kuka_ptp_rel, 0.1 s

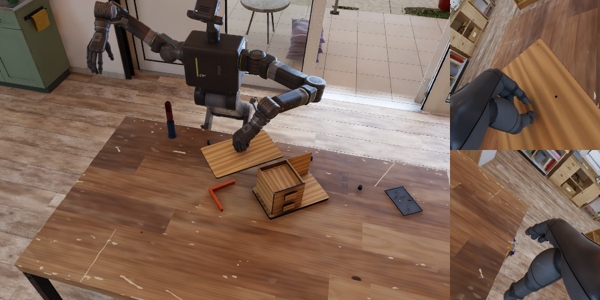R joints 16 118 22 106 113 -78 25, 368 -387 1245, 0 0 -100, 100 0 0, 96, tips 15 -12 123, 21 106 124, 4 106 125, -13 107 122, -28 104 102. L joints 89 64 -77 100 100 -64 -17, 493 261 1005, 1 0 -100, -62 78 -1, 4, tips 16 -34 124, 16 -61 125, 6 -45 63, -10 -43 56, -22 -42 51. Torso joints 276. Base. Camera 1600 498 2065, -70 -20 -69, -26 96 -1

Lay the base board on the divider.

L: PTP_REL {A1 -0.65, A2 1.56, A3 0.76, A4 -1.55, A5 1.54, A6 -0.86, A7 -3.31}
L: GRIP(0.0)
